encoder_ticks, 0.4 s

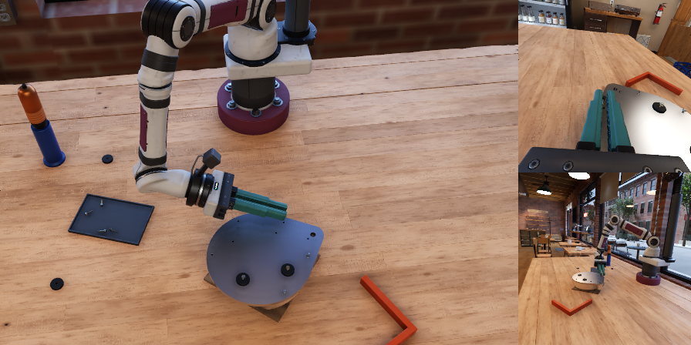R joints 35 59 104 36 96 -16, 369 6 92, 23 93 -28, 97 -23 5, 6. Camera 985 -111 954, -64 8 -77, 12 99 0
2448,2716,3235,2457,3141,1862,6

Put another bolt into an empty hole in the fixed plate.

2445,2722,3226,2459,3141,1866,7
